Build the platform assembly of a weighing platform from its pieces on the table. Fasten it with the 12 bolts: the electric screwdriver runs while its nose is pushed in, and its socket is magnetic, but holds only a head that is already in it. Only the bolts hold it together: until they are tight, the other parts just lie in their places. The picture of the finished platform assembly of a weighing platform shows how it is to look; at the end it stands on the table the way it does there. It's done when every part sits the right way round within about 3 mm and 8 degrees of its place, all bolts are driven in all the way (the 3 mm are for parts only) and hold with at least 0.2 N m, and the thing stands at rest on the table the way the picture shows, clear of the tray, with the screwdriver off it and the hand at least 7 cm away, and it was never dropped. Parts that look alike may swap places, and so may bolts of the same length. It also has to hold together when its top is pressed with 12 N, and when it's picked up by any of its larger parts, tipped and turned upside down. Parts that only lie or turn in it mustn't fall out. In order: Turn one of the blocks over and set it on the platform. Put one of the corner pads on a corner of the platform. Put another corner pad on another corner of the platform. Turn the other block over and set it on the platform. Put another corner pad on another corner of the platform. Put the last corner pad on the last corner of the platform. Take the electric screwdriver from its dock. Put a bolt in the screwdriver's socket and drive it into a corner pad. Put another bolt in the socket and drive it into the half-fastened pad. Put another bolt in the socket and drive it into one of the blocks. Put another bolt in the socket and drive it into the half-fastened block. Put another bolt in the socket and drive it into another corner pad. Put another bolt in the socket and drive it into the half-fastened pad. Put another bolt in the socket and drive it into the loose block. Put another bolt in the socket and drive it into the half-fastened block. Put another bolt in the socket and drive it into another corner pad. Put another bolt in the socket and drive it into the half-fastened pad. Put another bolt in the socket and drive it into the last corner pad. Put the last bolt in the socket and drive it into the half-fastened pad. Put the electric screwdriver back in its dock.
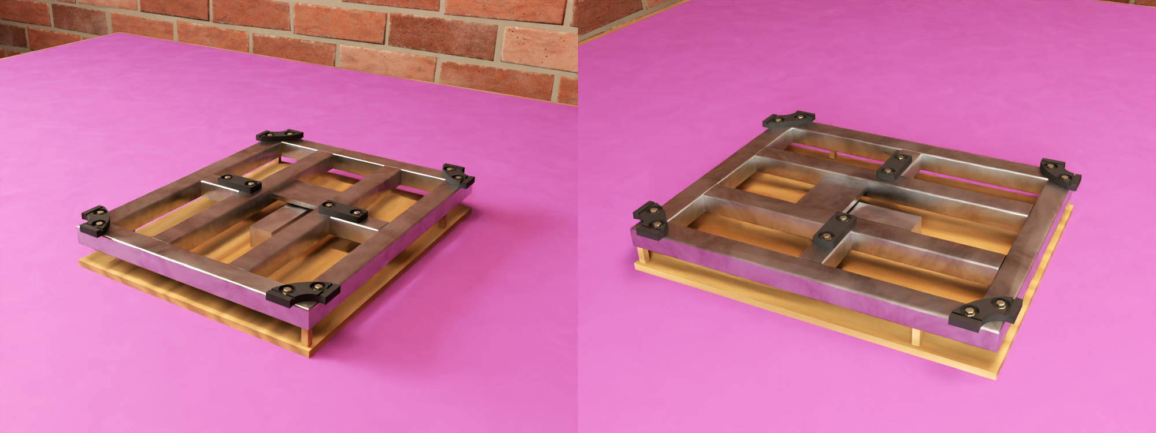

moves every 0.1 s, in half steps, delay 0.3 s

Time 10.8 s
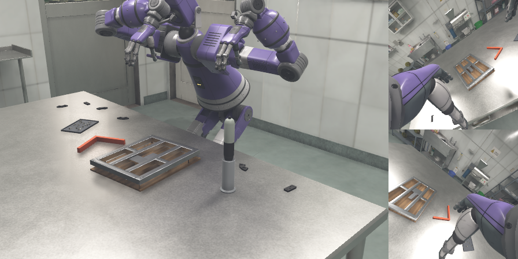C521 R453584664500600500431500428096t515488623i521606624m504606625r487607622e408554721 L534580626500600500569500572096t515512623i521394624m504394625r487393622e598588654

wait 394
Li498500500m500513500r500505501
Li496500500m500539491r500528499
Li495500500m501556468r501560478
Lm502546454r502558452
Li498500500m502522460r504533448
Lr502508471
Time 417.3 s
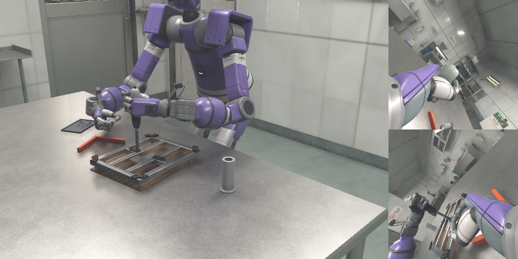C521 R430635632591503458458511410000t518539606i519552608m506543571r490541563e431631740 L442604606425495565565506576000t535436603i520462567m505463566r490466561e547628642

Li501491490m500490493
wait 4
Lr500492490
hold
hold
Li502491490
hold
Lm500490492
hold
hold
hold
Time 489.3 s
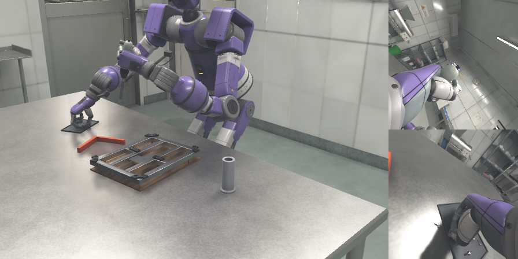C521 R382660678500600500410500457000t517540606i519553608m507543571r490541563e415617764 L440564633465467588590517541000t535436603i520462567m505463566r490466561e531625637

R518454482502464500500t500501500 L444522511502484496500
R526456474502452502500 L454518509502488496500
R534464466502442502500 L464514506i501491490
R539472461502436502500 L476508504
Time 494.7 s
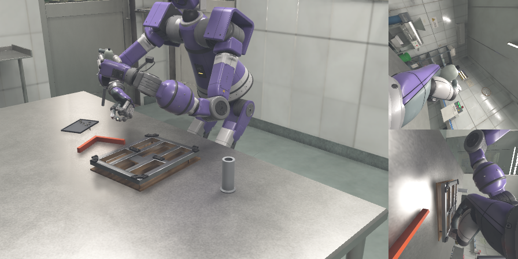C521 R430635632470558424593499463000t517540606i519553608m507543571r490541563e408612748 L420571636452465580583511555000t535436603i520462567m506462567r491466561e522627642

Lm499490492
hold
hold
hold
hold
Li501491490
hold
hold
hold
hold
hold
Li500491491m500490493
hold
hold
hold
hold
hold
Li501491490r499491491
hold
hold
hold
hold
Li502491490
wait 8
L502502500500500498500
R500500500500500502500 L508508496500500494500
R500500500500502502500 L510514490502502488500i501491491
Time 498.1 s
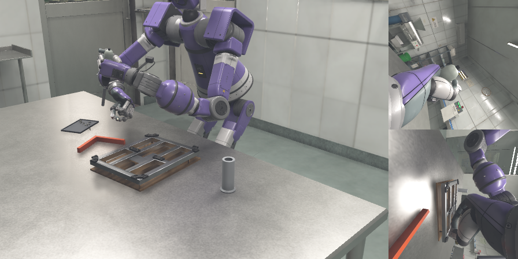C521 R430635632470558424593499463000t517540606i519553608m507543571r490541563e408612748 L420571636452465580583511555000t535436603i520462567m505463566r490466561e522627642

R502500500500506502500 L502520484506506480500m501490492
R502500500500508502500 L494522484508508476500
R502500500500508502500 L490526484508508472500
R500500500500508502500 L490524486508508474500
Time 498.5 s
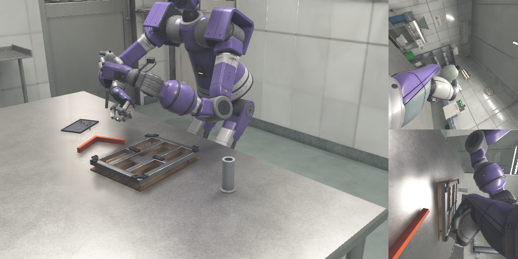C521 R429635632468557425592500461000t517540606i519553608m507543571r490541563e408612748 L421574635450467580584505554000t535436603i520462567m505463566r490466561e525626640

L496518490506506482500r500491491
L500512494502504488500m500490493
R500498500500502500500
Lm499490493
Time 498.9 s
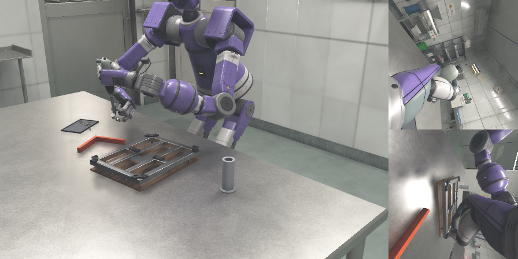C521 R429635632463557427590502456000t517540606i519553608m507543571r490541563e410614748 L419579631450471581586486548000t535436603i520462567m506463566r490466561e527622634

Li500491490
hold
hold
hold
hold
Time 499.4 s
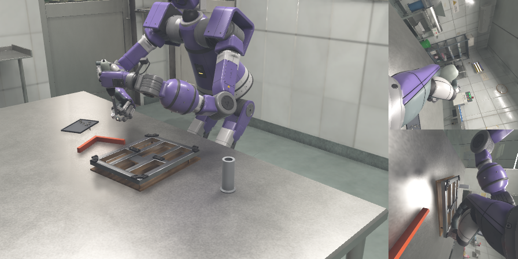C521 R429635632462557427589502455000t517540606i519553608m507543571r490541563e411615748 L419581631450472582586482547000t535436603i520462567m505462567r491466561e528621632

Lr499491490
Li501491490
hold
Lm500490492
hold
hold
Li502491490
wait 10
Li501491490
hold
hold
hold
hold
hold
Lr499491491
hold
Li500491491
hold
hold
hold
hold
Lm501490493
Li501491490
hold
hold
hold
Li502491490m500490493
hold
hold
hold
Lm499490492
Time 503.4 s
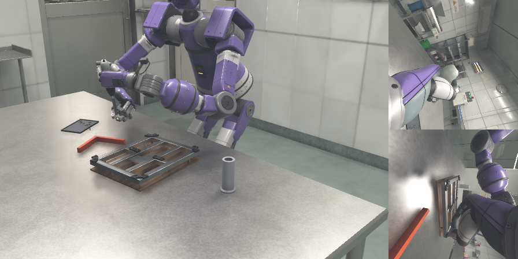C521 R429635632462557427589502455000t517540606i519553608m507543571r490541563e411615748 L419581631450472582586482547000t535436603i520462567m505463566r490466561e528621632

hold
hold
hold
hold
Li501491491
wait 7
R500498500500498500500
R500492498500496500500 Li500491490
R500484494500494498500 Lr499491490
R500480494498494498500
R498482494498494498500 Lm501490493
R500488496
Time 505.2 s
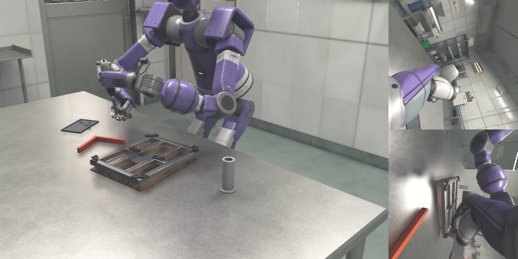C521 R429634632463557426590502457000t517540606i519553608m507543571r490541563e410614747 L419581631450472582586482547000t535436603i520462567m505463566r490466561e528621632

R500494498
R500494498500502500500 Li501491490
Lr500491490
R502498500502506502500
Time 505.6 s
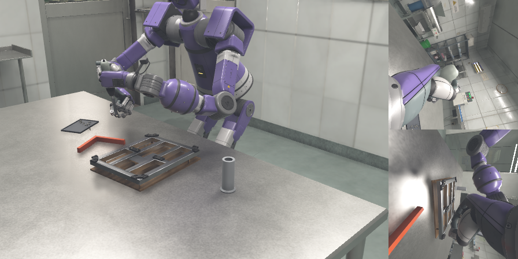C521 R429631630467557425592500460000t517540606i519553608m507543571r490541563e408611746 L419581631450472582586482547000t535436603i520462567m506463567r490466561e528621632

R502498500502510504500 Li502491491
R502496500500510504500
R502498500500510504500 Lm499490493
R502500500500512504500
